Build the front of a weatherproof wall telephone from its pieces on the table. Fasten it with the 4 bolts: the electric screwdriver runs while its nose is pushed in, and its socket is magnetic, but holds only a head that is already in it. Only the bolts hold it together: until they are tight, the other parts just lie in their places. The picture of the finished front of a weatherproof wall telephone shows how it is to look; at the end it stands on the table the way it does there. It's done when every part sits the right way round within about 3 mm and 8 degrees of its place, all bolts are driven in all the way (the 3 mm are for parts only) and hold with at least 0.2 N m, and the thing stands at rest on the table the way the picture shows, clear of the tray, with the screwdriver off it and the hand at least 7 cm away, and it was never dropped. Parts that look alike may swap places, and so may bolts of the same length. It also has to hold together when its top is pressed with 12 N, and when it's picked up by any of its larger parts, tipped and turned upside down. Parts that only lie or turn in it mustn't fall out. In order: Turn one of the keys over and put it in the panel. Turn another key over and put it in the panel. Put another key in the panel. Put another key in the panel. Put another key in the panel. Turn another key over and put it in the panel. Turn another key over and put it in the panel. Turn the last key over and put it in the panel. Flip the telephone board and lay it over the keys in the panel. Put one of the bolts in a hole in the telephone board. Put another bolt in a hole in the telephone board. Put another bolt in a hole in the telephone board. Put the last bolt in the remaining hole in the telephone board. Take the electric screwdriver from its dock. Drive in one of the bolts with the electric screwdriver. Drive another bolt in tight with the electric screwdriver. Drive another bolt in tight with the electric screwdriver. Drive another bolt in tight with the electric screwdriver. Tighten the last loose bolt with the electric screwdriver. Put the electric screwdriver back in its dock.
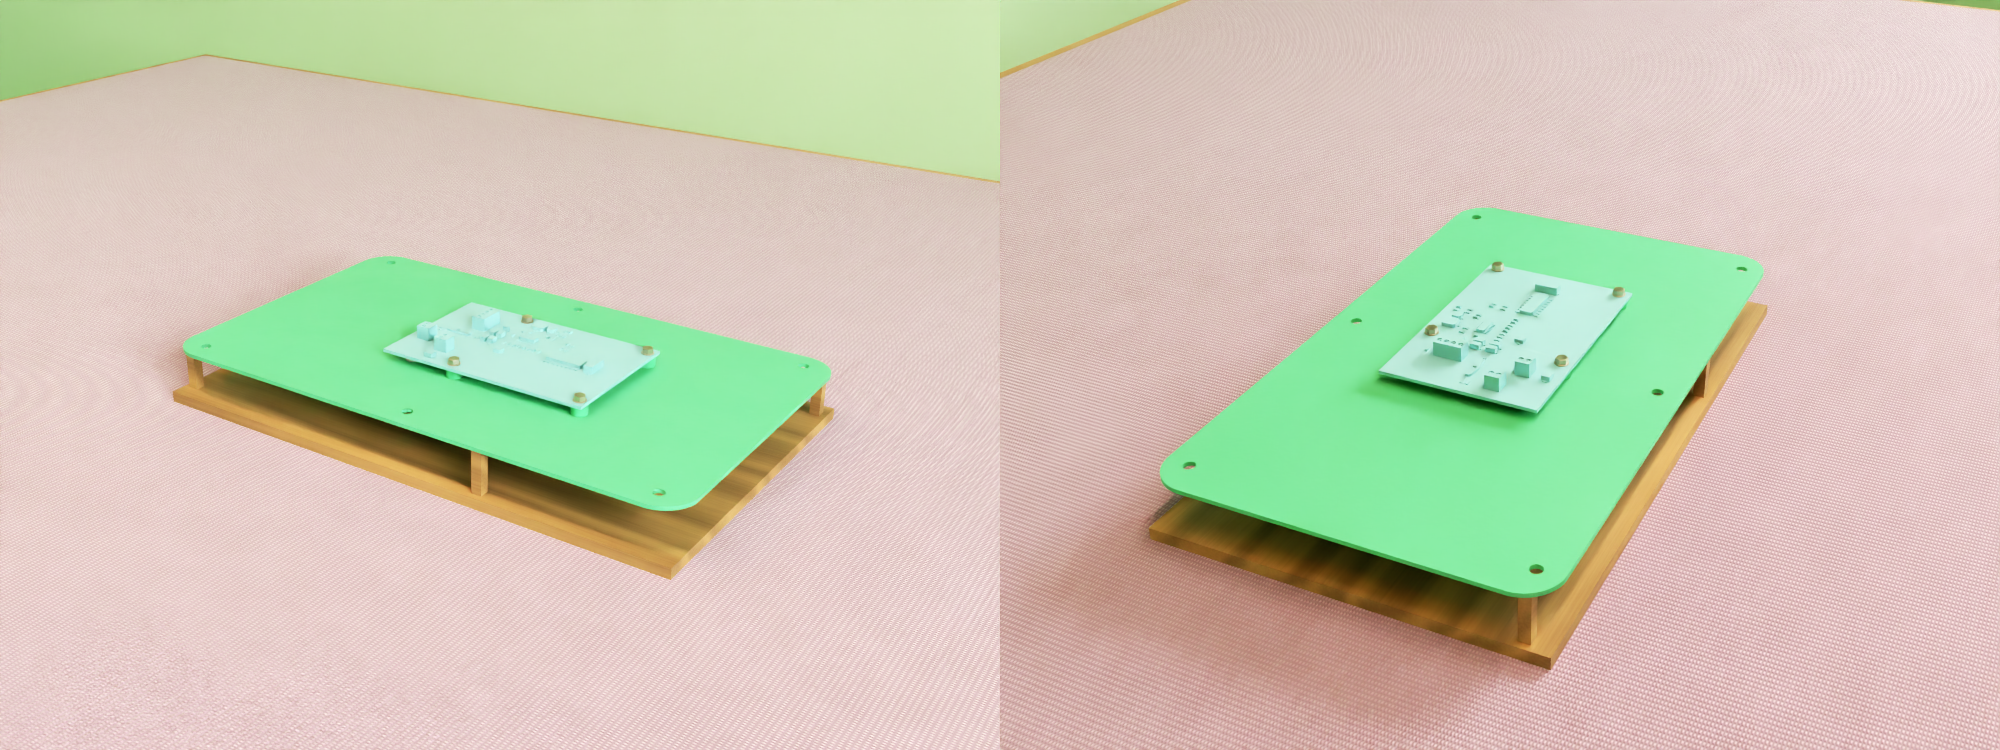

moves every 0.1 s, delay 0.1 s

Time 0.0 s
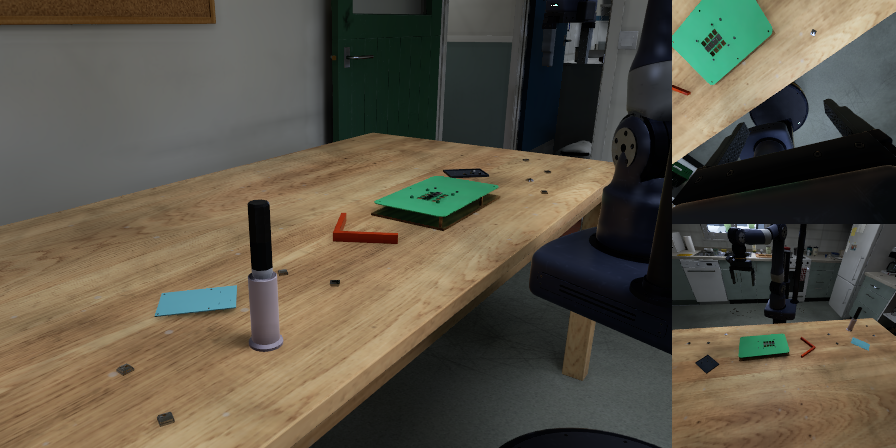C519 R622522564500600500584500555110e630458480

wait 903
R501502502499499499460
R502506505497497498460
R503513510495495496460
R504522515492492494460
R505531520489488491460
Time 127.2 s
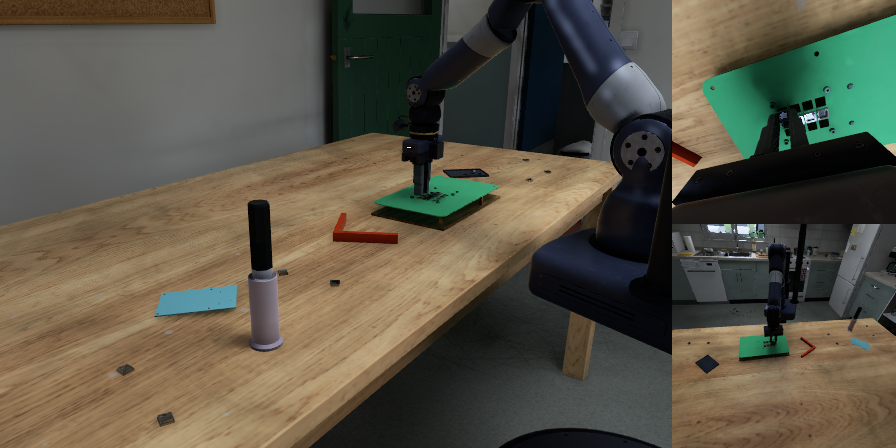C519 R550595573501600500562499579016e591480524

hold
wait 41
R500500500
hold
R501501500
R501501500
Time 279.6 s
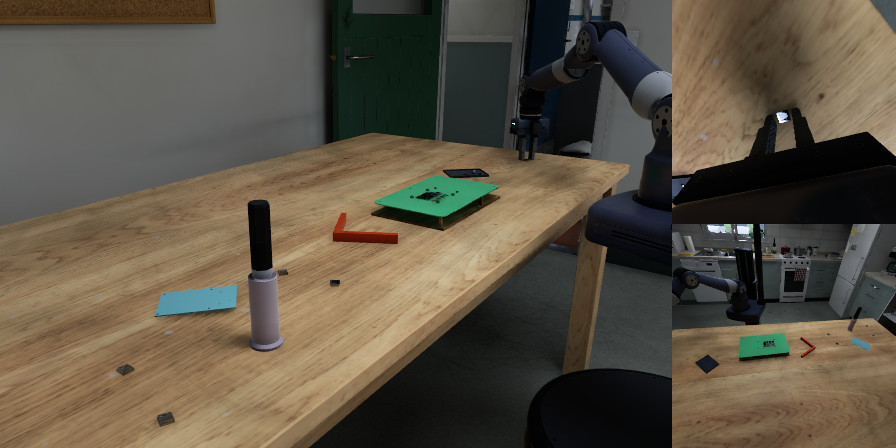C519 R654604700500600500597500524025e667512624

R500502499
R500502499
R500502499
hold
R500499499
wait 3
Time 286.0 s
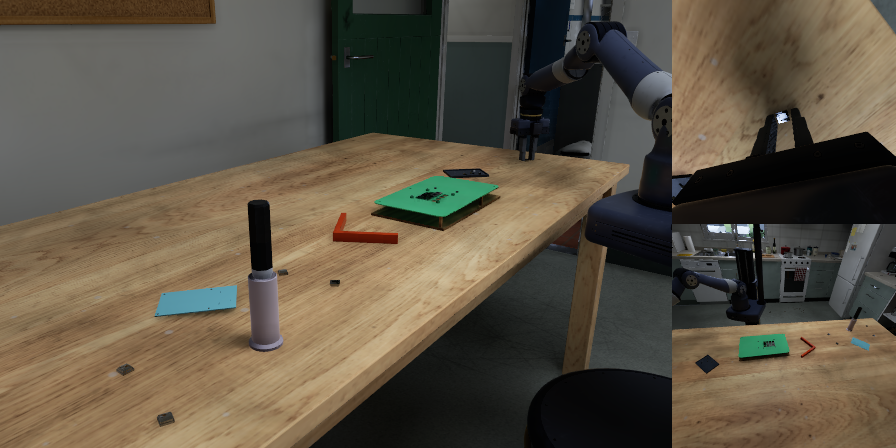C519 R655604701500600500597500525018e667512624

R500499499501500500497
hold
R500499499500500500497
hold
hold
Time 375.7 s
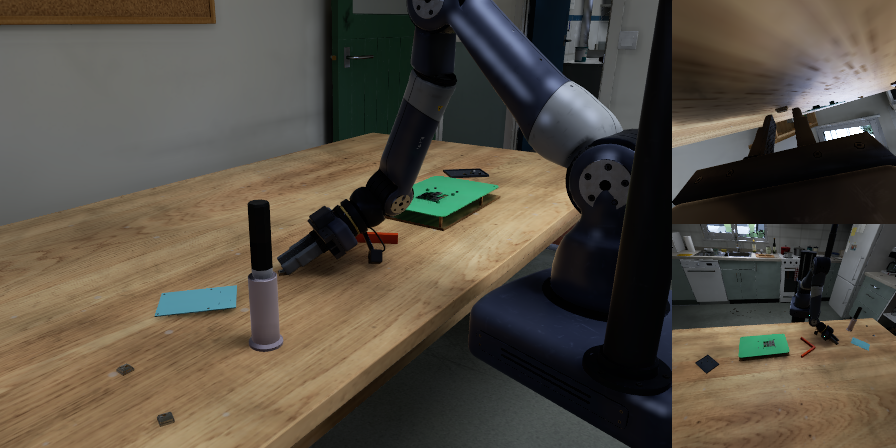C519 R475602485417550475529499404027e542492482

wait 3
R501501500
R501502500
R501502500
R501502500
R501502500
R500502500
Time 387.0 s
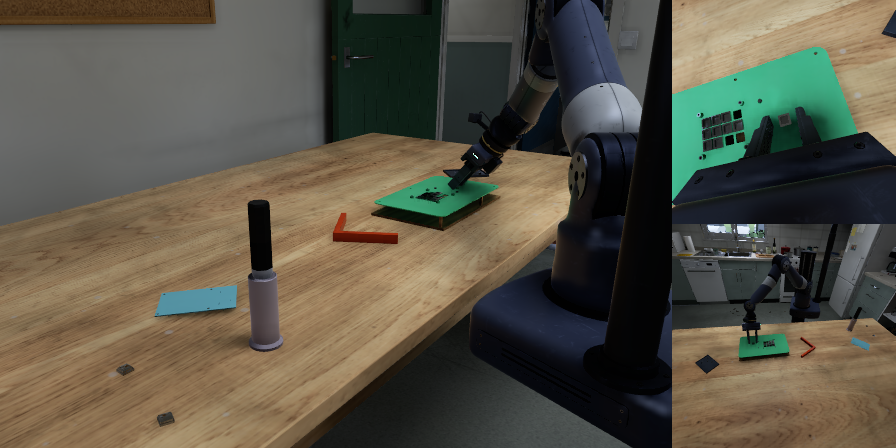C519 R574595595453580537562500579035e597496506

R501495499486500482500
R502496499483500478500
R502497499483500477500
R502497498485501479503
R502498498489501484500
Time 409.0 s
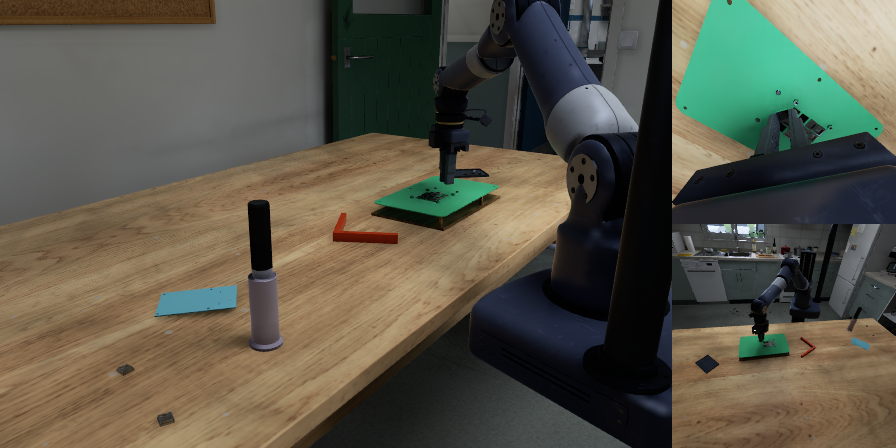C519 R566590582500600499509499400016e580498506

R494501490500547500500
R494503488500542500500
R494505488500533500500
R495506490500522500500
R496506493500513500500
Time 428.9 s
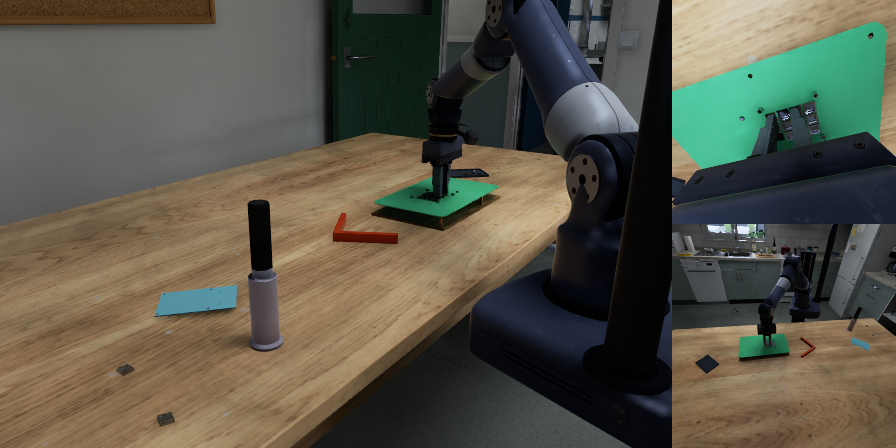C519 R562595575500600500438500422021e577494503

R496476493500495500529
R493465489500492500500
R491457486500489500500
R491452485500487500500
R490453484500484500500
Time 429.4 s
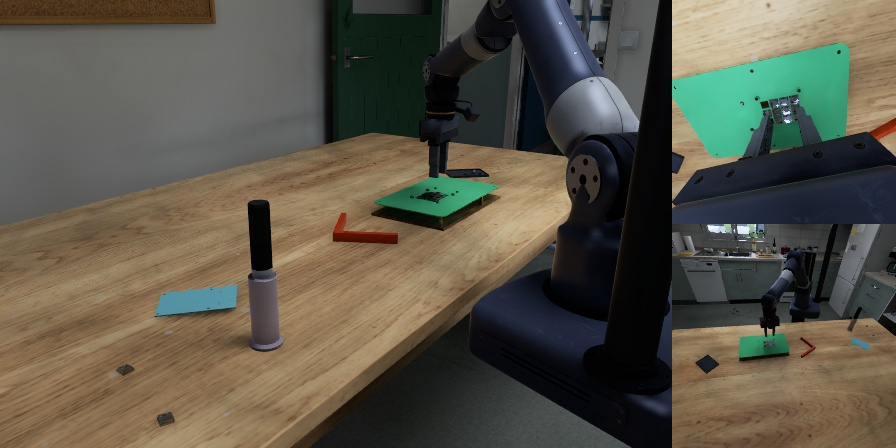C519 R558578571500600500450500413045e577484494

R488460481500482501500
R486469478499480501500
R484478476499476501500
R483487474500473501500
R481495472500470502500
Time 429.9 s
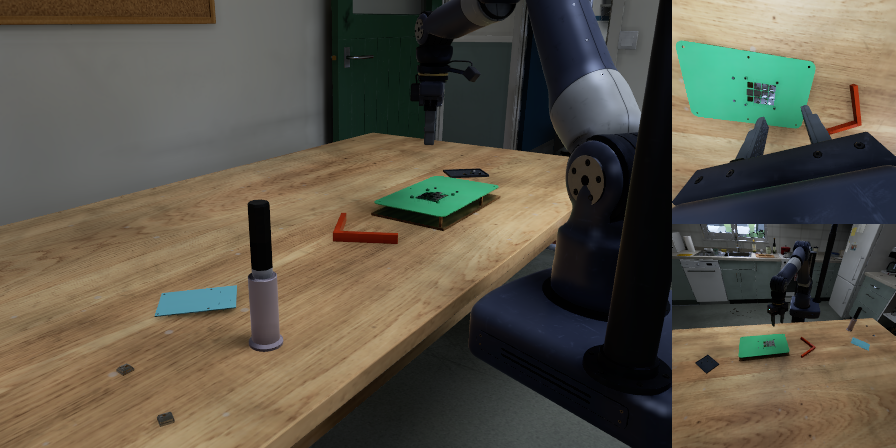C519 R550560560499600500488500401050e576475482

R480499471500469502500
R479499470499469502500
R479498469499469502500
R480499470499469502500
R481500470498469502500
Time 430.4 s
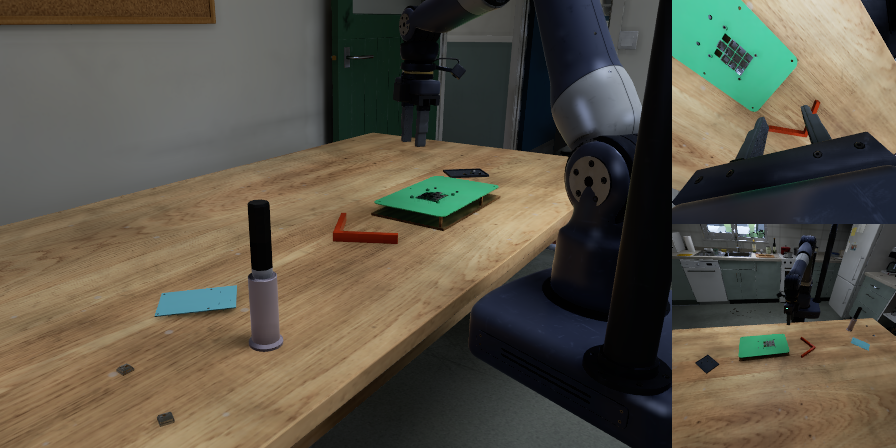C519 R539560545497600498540500408050e574471474

R481500470498469502500
R481500471498469502500
R482500470498469501500
R482499470498469501500
R483498472498469501500
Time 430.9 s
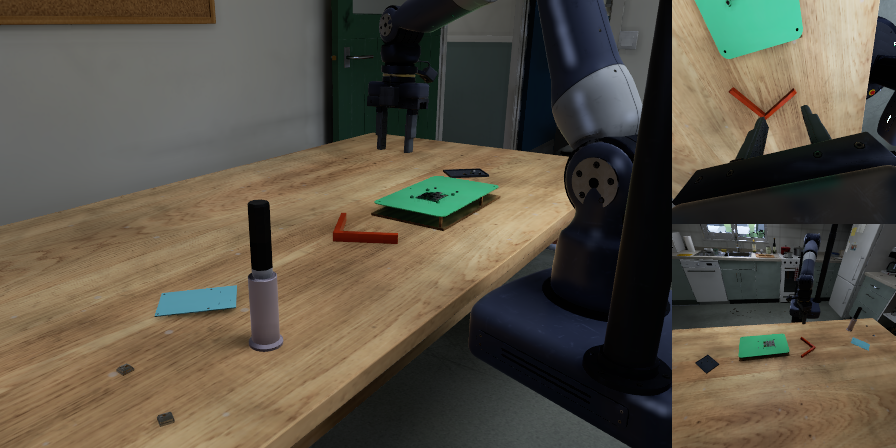C519 R528560529496600493585499447050e571468467

R482499473498468501500
R481499473498468501500
R481499473498469500500
R481499473498469500500
R482500474497469500500
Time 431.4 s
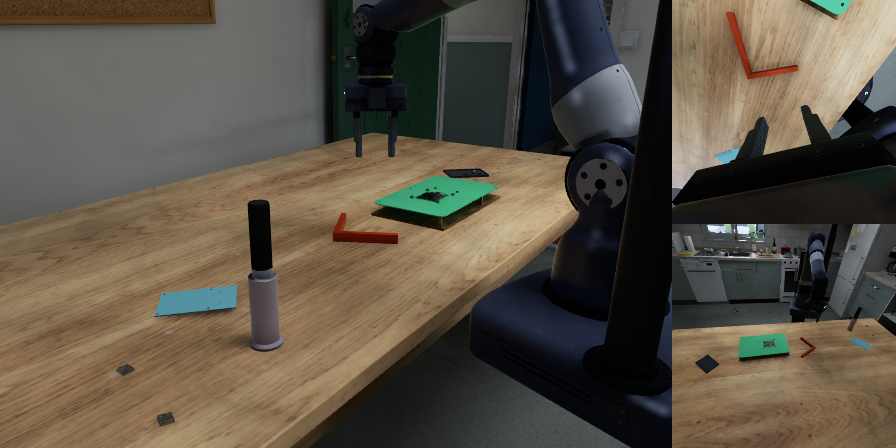C519 R516559513502599488599499510050e566467461

R483500473497469499500
R483500474498470499500
R483499474498469499500
R483498474498469499500
R483498475499469499500
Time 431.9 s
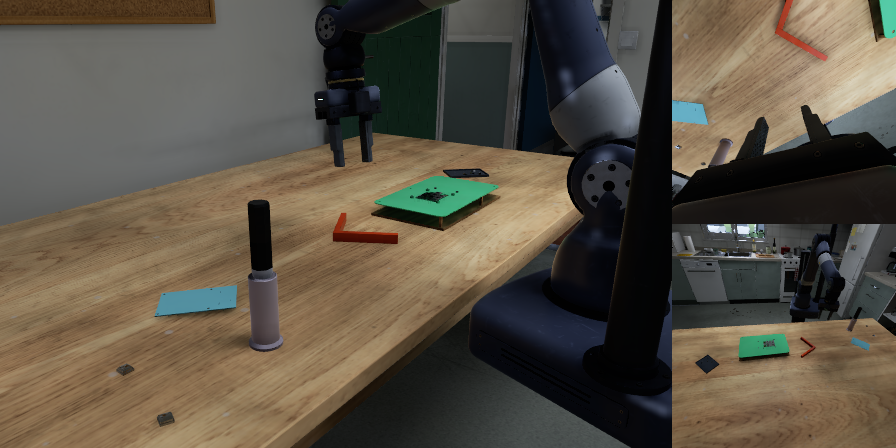C519 R505560499511599488576499565050e559468457

R483499475499469499500
R482499475499469499500
R481499475499469498500
R481500475499469498500
R480501474499469498500
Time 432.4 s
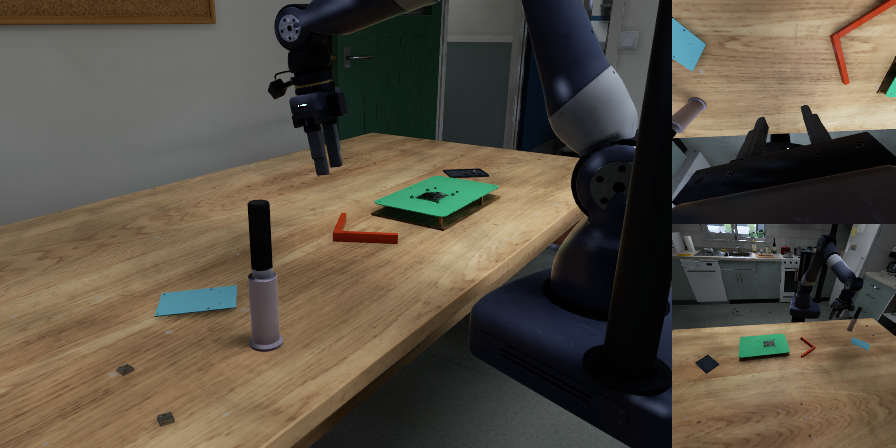C519 R494559485520598496527499596050e552470452

R480500475500469498500
R480499476500469499500
R480498476500469499500
R480498476500469498500
R478499474500469498500
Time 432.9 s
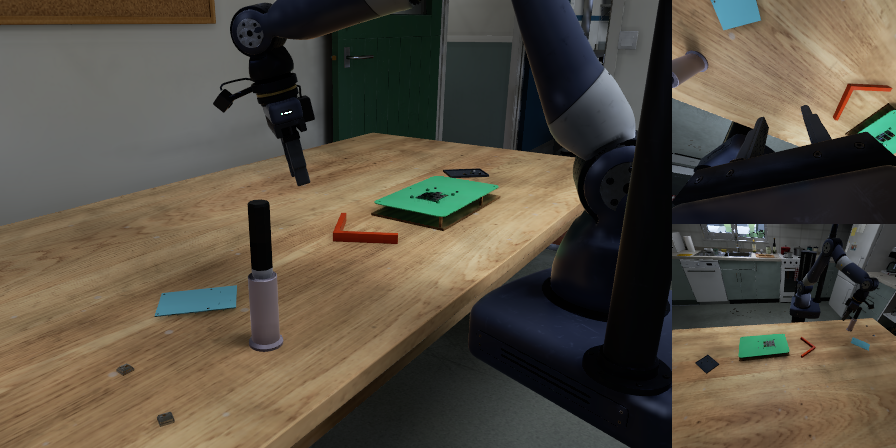C519 R482559472522597508467499594050e545472445

R478499474501470499500
R478498474501469499500
R476498475501469499500
R475499475502469499500
R476500474502469500500
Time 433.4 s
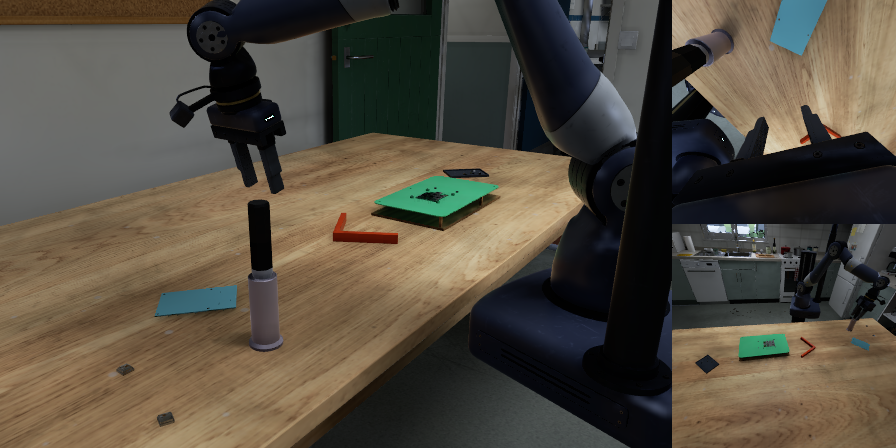C519 R469559458516596522420500560050e538476436

R478500474501469500500
R479499474501469500500
R478500473502469500500
R478500473502469500500
R478501473502469501500
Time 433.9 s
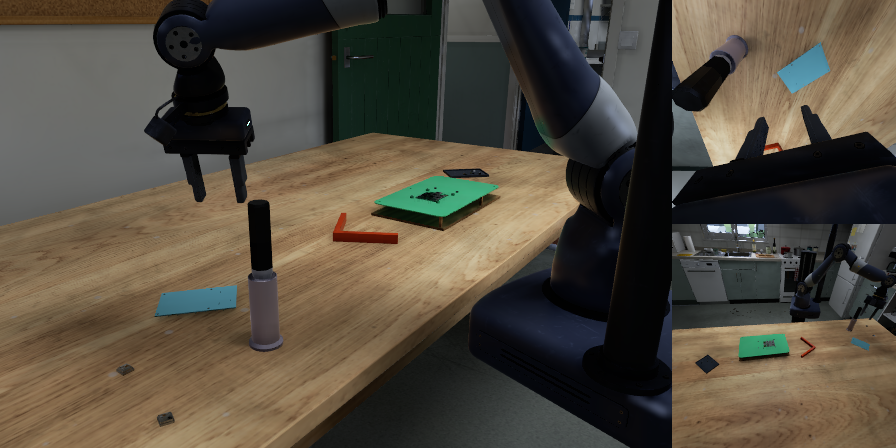C519 R455559443501595531400500504050e535478428

R478501472502469501500
R477501472502469501500
R477501473501469501500
R478501473502470502500
R480504475504474504500
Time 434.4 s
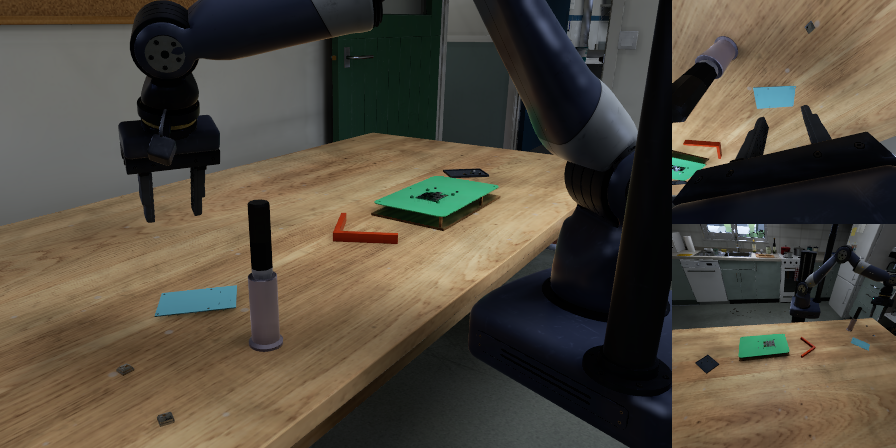C519 R442560429482594529415500447050e533481422

R483511478505480506500
R486519482508486508500
R490527485510492511500
R493532488511497514500
R495535491512499515500
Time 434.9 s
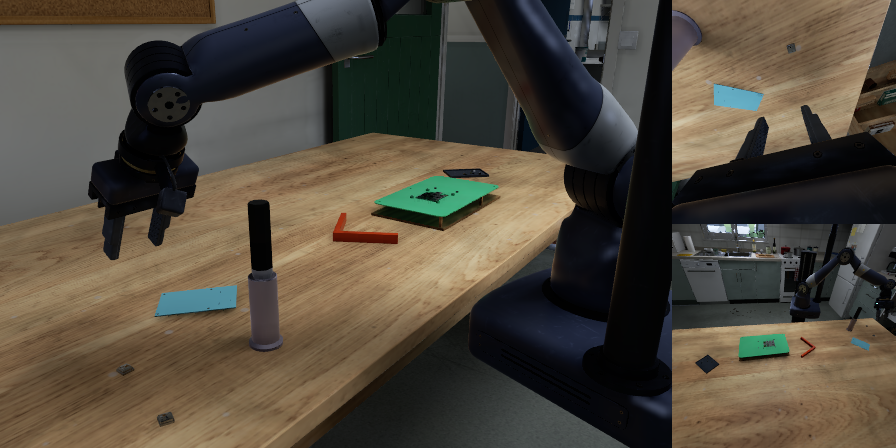C519 R434568419463587534433501425050e531483417

R495538492512500516500
R494537491512500516500
R495535491512500515500
R496531493511500513500
R497523496509500511500
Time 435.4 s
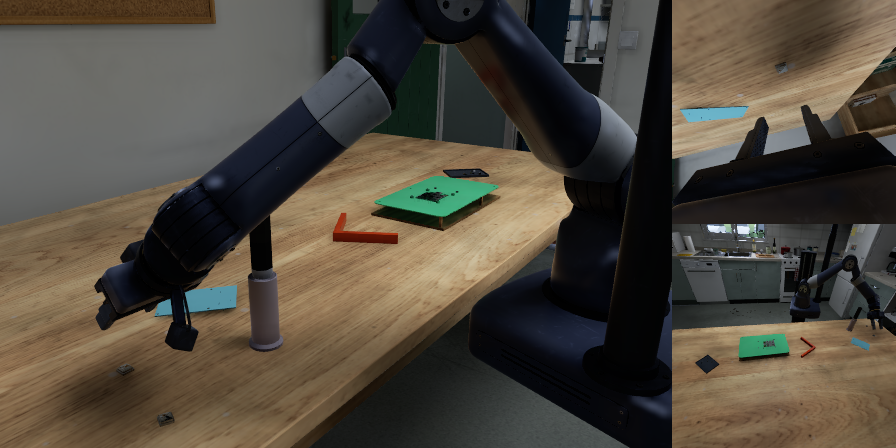C519 R430591413441561552434500425050e522498404

R499516496506500508500
R500509497503500505500
R500504499
hold
hold
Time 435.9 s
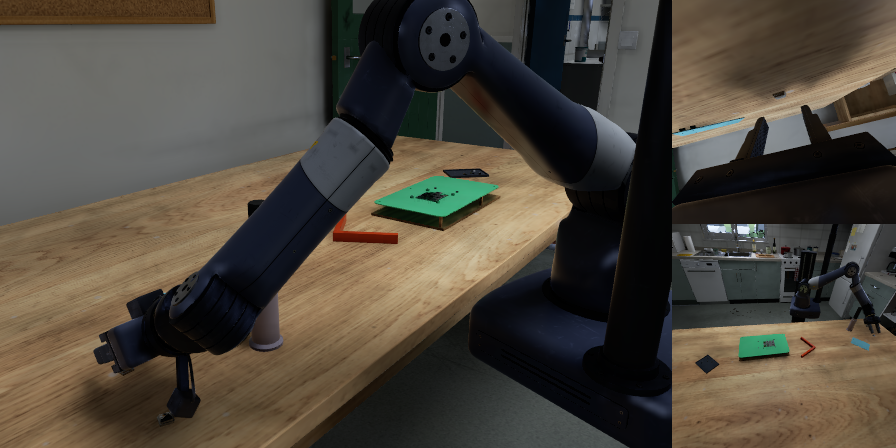C519 R429597412435550557434500425050e519504400

hold
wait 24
R501501500501500500477
R501505498501501500500
R502509497500502500500
R502511497500503500500
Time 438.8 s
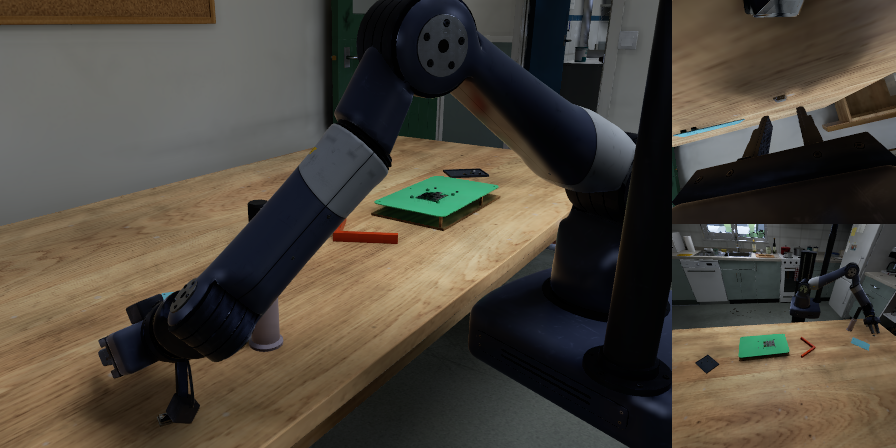C519 R430599411436550558433500425033e519506400

R501508498
R501504499500501500500
hold
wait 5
R501500501
R501501500
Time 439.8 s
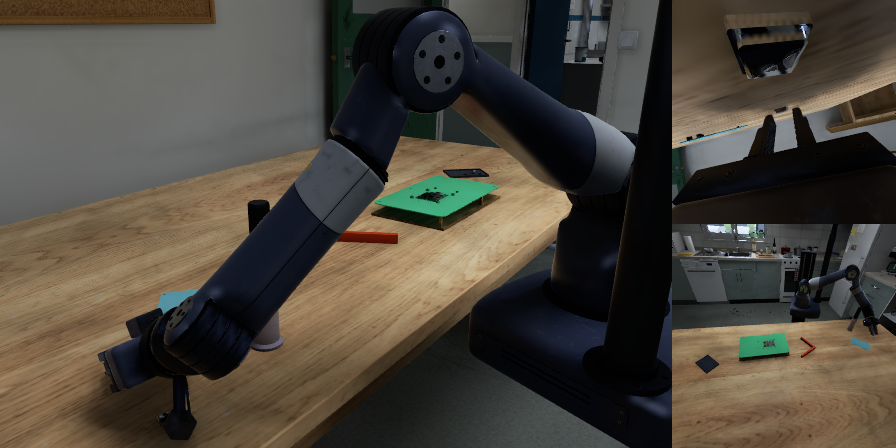C519 R430602410437550560431500427027e518509398

R501502500
R501502500
R501502501
R500502500
R501499500
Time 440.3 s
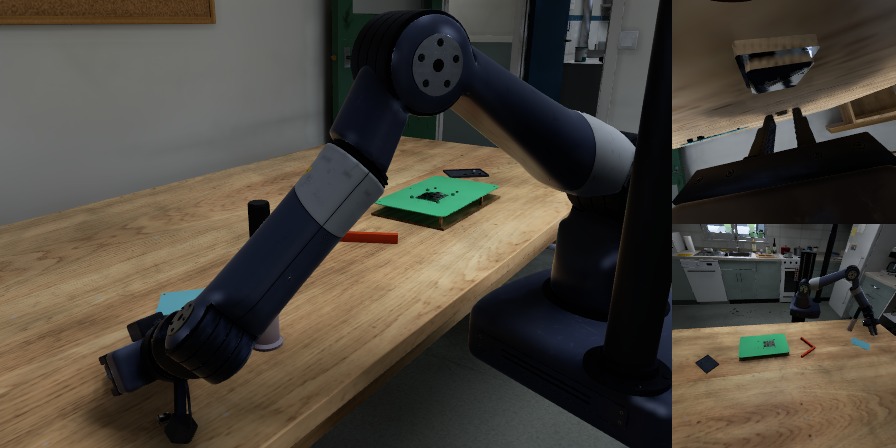C519 R430603410437550560431500427027e517510398

hold
hold
R500500501
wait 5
R501499501500500500497
R500499501500500500508
R500499501500500500497
hold
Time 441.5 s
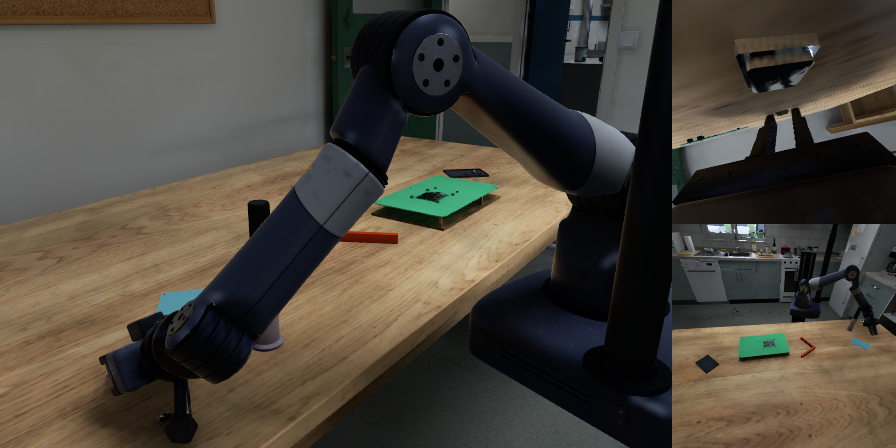C519 R430603410437550559431500427025e517510398

R501499500500500500497
hold
R501499500500500500497
hold
R501500500500500500497
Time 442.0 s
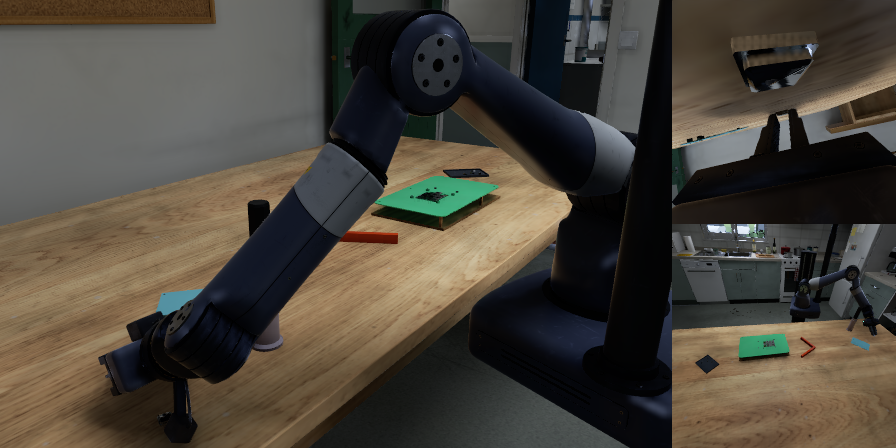C519 R430603410437550560431501427016e517510398

hold
hold
hold
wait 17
R500498501
R500496501
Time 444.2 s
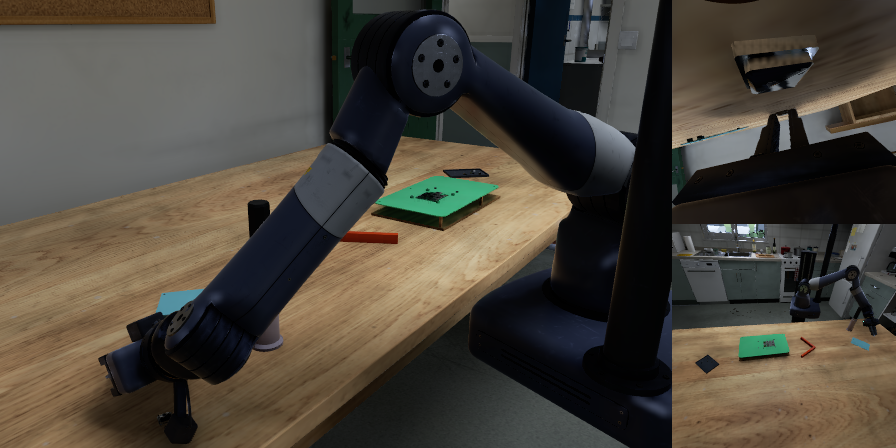C519 R430603410437550560431501427016e517510398

R500491501
R501487501499501500500
R502481503497501498500
R503475504495502495500
R505466507492503491500
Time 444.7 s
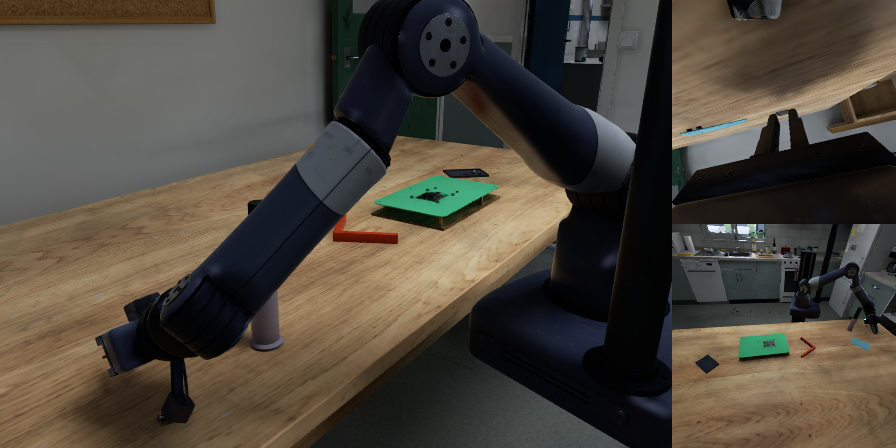C519 R430595411440555558430500428016e520503400

R507459511488504488500
R509454514485505486500
R511453514484505484500
R512453515483506484500
R513456518483508485500
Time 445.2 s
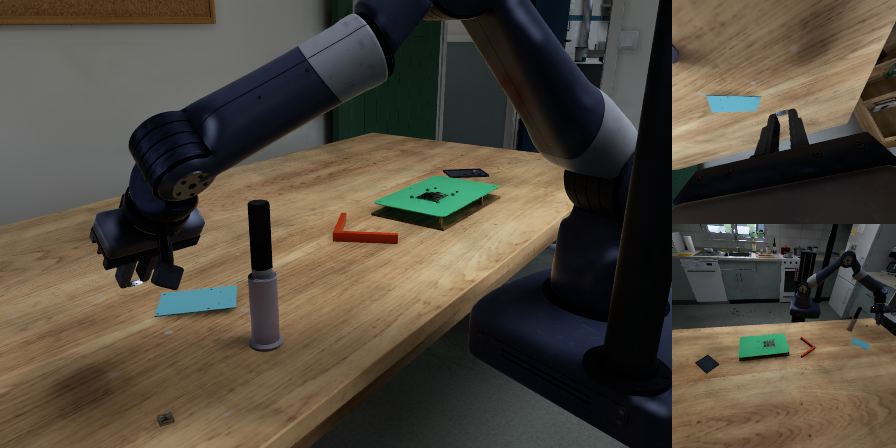C519 R435570418463582544424500435016e530485413

R516465524485511488500
R519475529488513491500
R525485535490517493500
R531494540492519495500
R533499543493520496500
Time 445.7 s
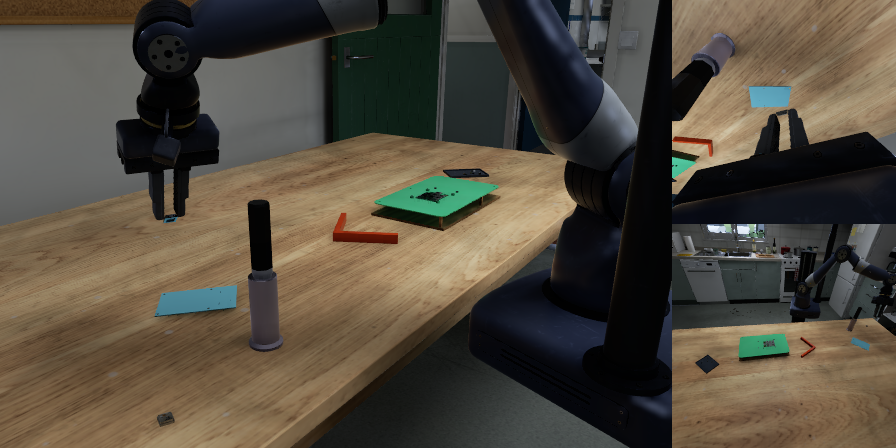C519 R447559434486594530409499458016e536478426

R533501544493521497500
R532503545492521498500
R533503544492521498500
R534501542493521498500
R534499541493521499500
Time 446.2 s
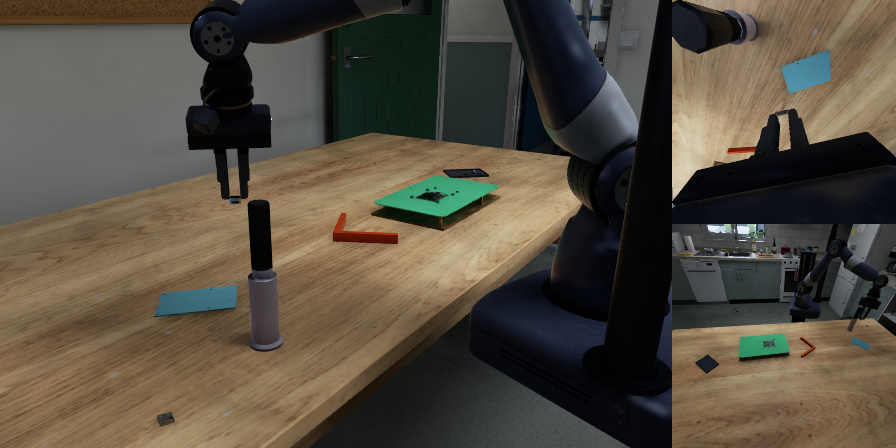C519 R464560455498598519400500493016e543473435

R533499542493521500500
R534500543493521501500
R534501543493520501500
R533500541493520502500
R533500541493521502500
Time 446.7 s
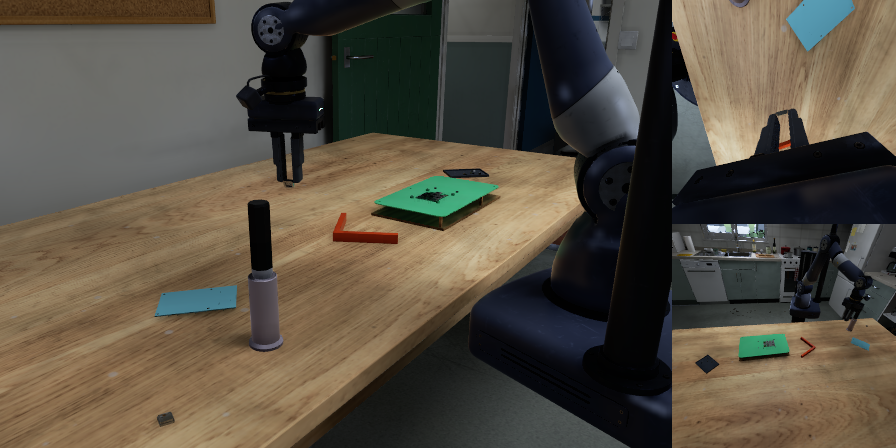C519 R482560478501600505405500532016e553468446

R534499540493521503500
R534498541494520503500
R532498542494520504500
R533501542494521505500
R533503540495521505500
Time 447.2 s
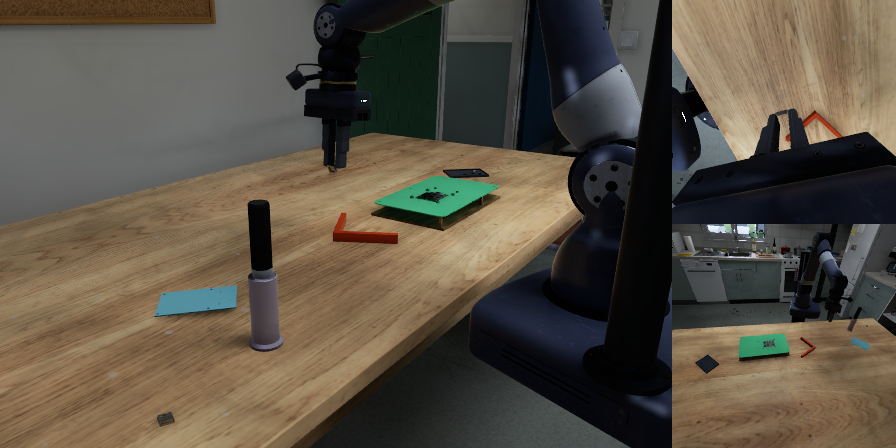C519 R502560503492599492428500569016e564466457

R533502540496520505500
R532500540496520505500
R532499540496521506500
R533499541497521507500
R533499541497520507500
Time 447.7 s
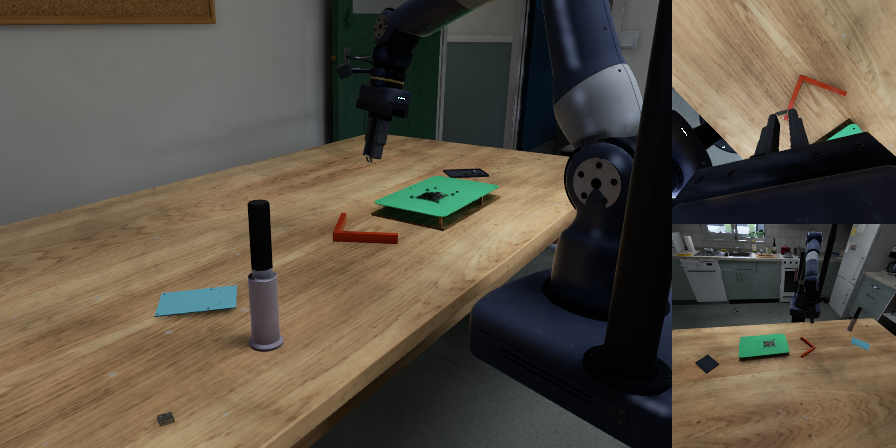C519 R520561525477597490461500592016e573466465

R531498540498521507500
R530499540499521507500
R531500541499521507500
R530501542499520507500
R530499542500520507500
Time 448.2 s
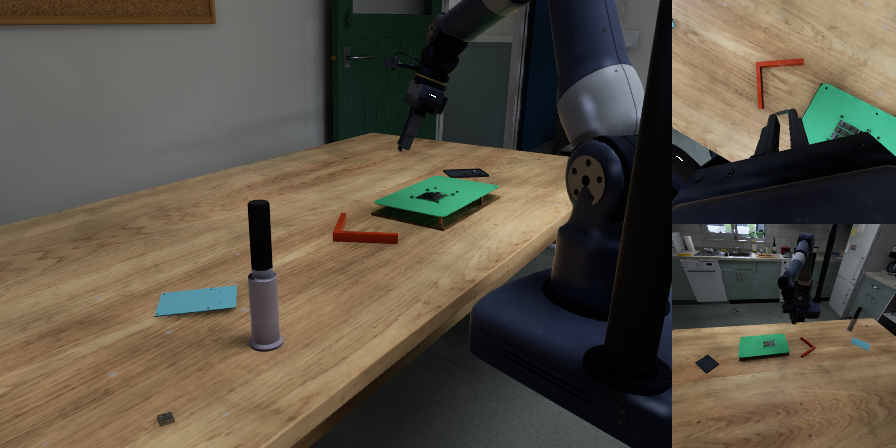C519 R536561545463593498495500600016e579468472

R530500541501521507500
R531501541502521507500
R531502541502520507500
R532500543503521507500
R530501542503521507500
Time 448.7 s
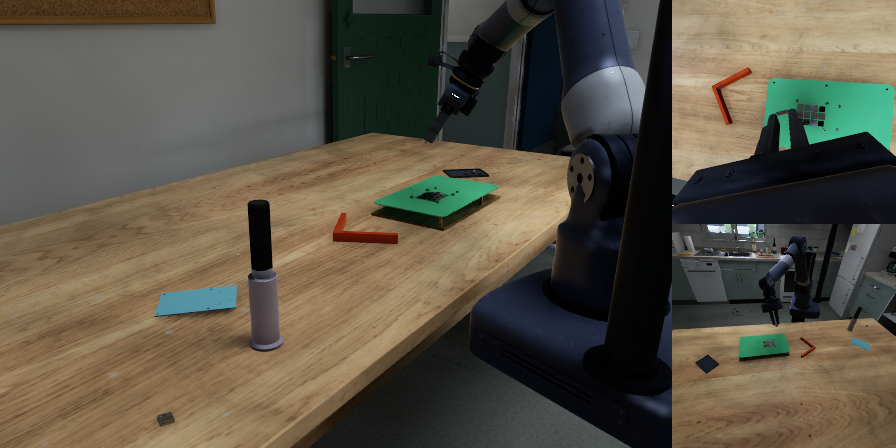C519 R553561567453587516534500594016e587473481

R528502539504519507500
R525508534504516505500
R522516528503513504500
R517526521503508503500
R511534515502504503500
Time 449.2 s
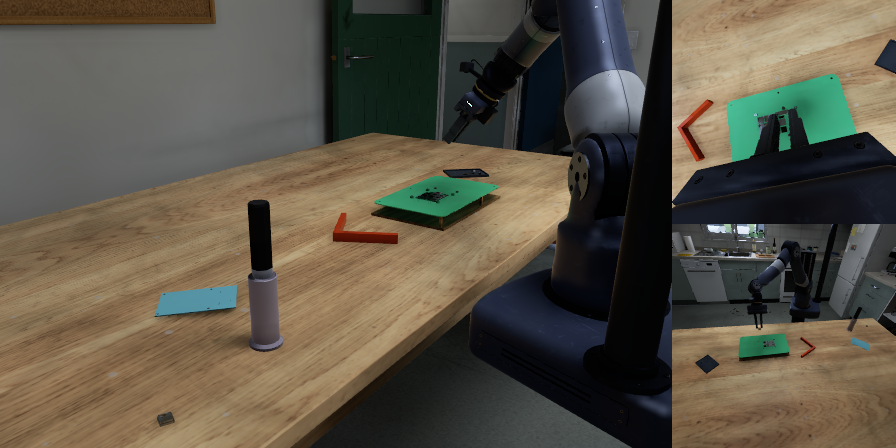C519 R568567586453580536561500579016e594479490

R509540513502501502500
R508543512502500502500
R508538510
R507531507501500501500
R505522506
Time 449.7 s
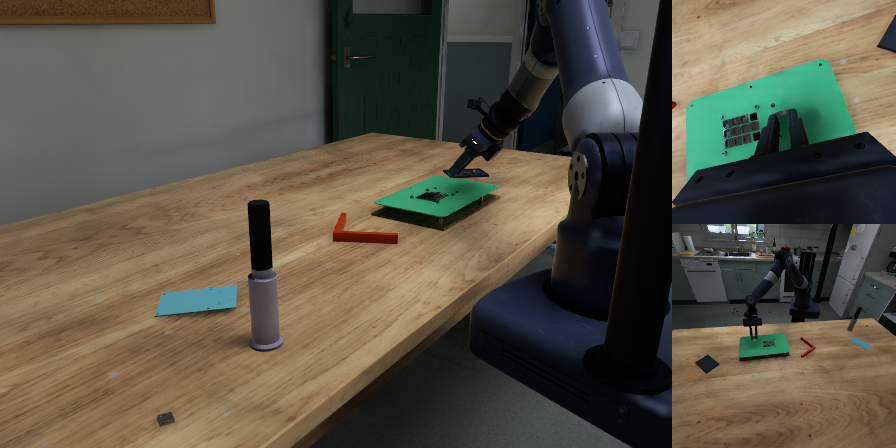C519 R573590593450577539562500579016e598493503

R504515504501501501500
R502508502
hold
hold
hold
hold
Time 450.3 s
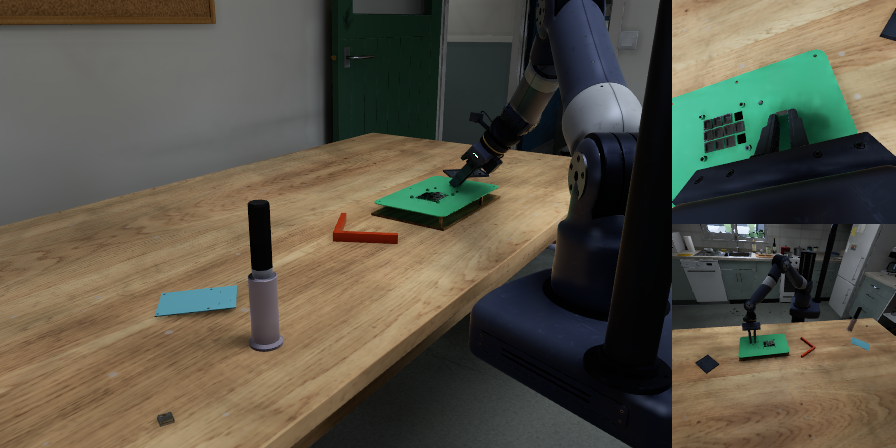C519 R574594595450577540563500578016e599496506

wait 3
R500500499
R500501499
R500501499
R500501499
R501501499
hold
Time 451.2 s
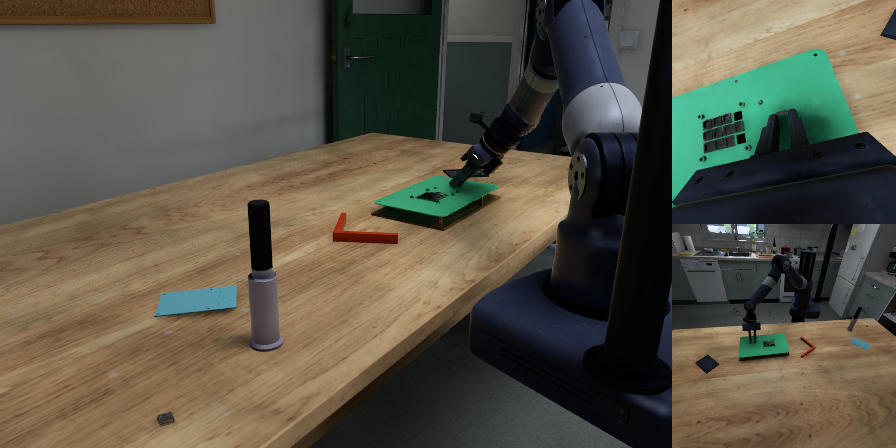C519 R574595595450577540563500578016e599496506

R501500499
R501501499
R501502499
R500499499
hold
hold
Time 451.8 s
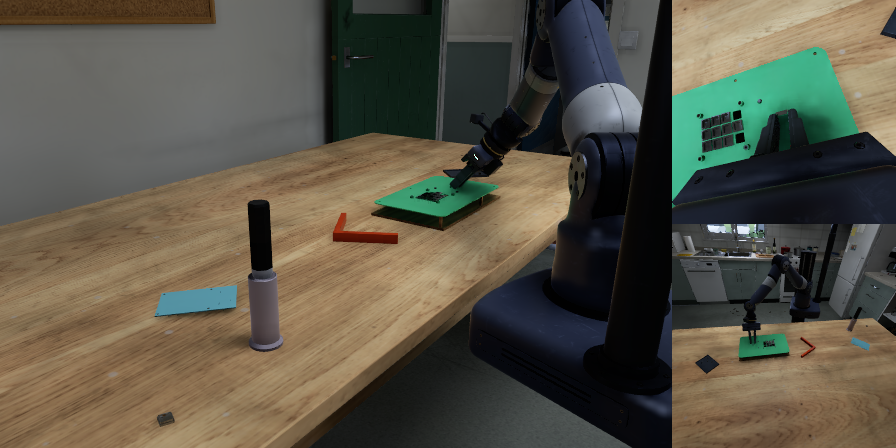C519 R574595595450577540563500578016e599497506

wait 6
R501499500500500500514
hold
hold
hold
hold
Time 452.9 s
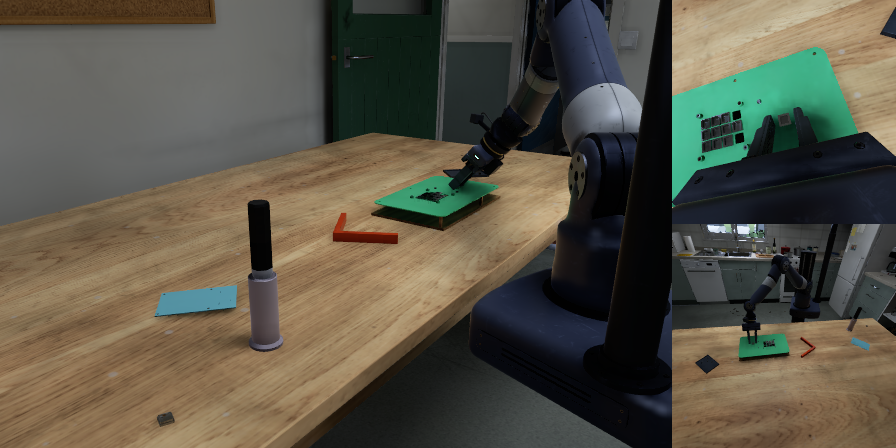C519 R574595595450577540563500578030e599497506

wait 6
R500499499500500500505
R500499499499499498500
R499497498497499495503
R499496498493500490500
R500496498489500485500
R500496499486500481500
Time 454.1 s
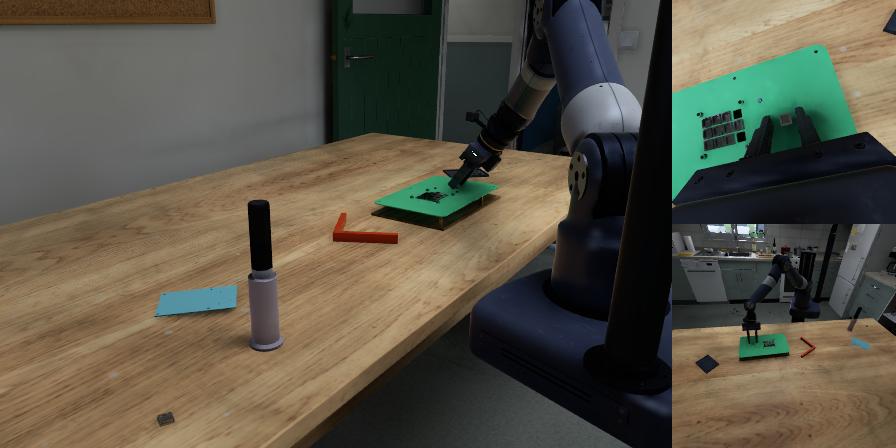C519 R574595594458585533562500578034e595496506

R501496499483500478500
R502497499483500478500
R503498499485501479500
R502498498489500484500
R501498498493500490500
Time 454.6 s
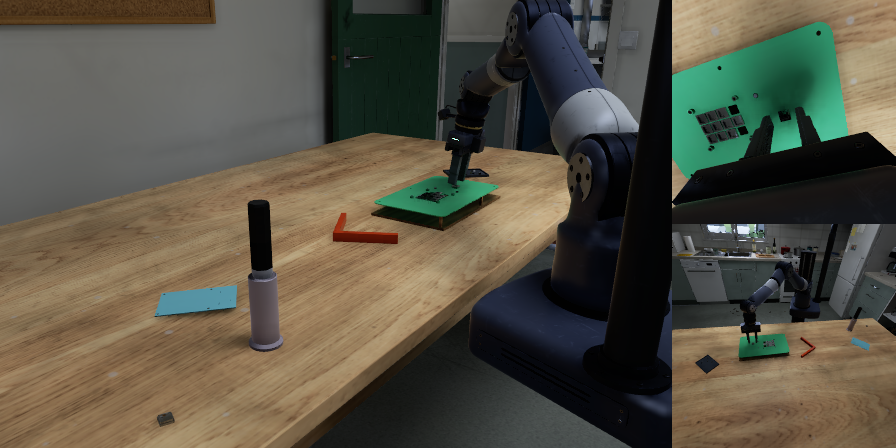C519 R575593594491599507562500578034e587505511

R501499499496500495500
hold
hold
hold
hold
hold
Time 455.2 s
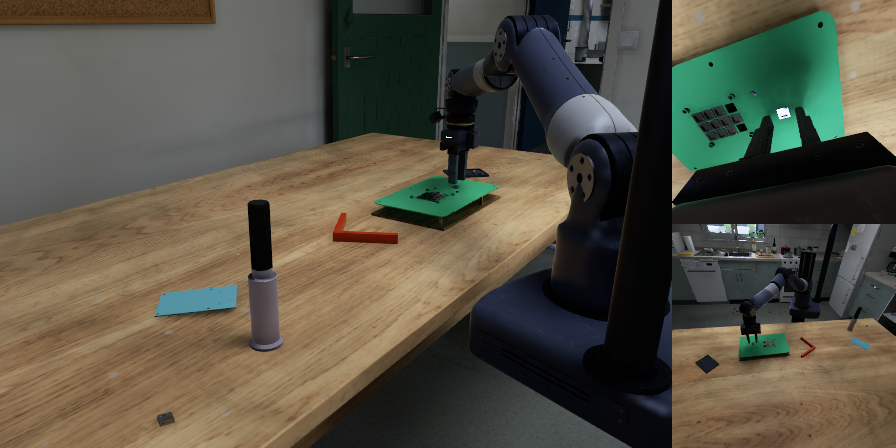C519 R575593594500600500562500578034e584510514

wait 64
R500499499500500500491
R500501499
R501503499500501500500
R501504499
R500505499501502500500
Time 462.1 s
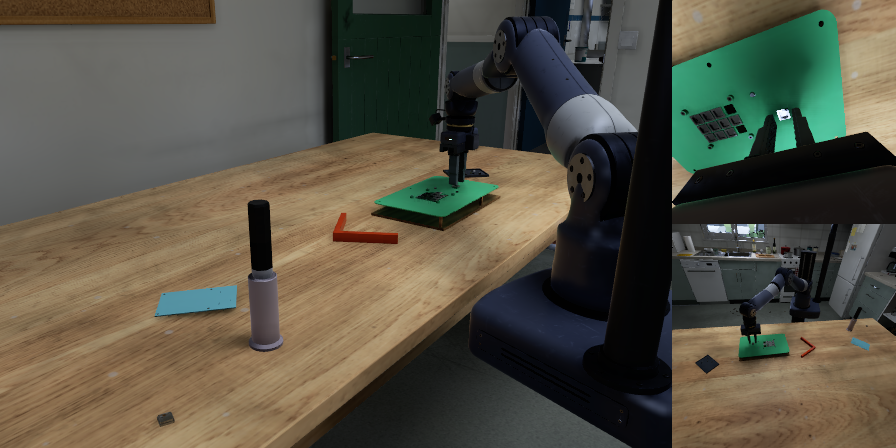C519 R575594594500600500563500578025e584511514

R500505499
R500503499500500500500
R500502499
hold
hold
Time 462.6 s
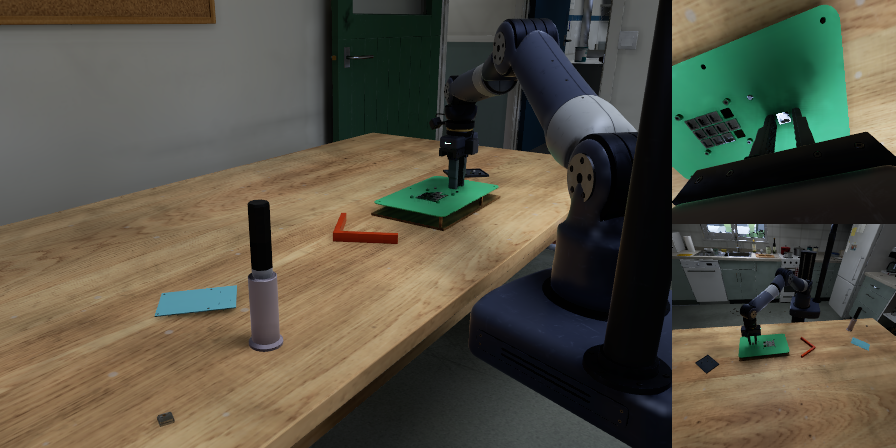C519 R575597594500600500564500577025e584511514

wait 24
R500498499
hold
R500498500
hold
R501499499
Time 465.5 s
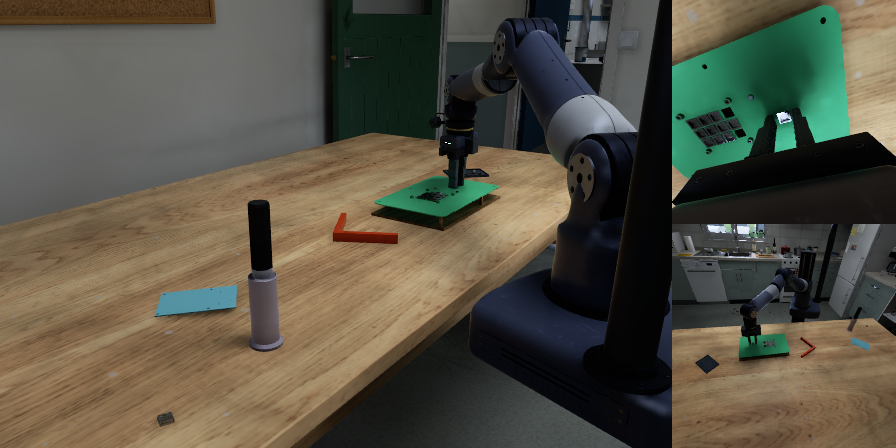C519 R575596594500600500563500577025e584511514

hold
hold
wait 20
R500499499500500500497
R500499499500500500508
R500499499500500500497
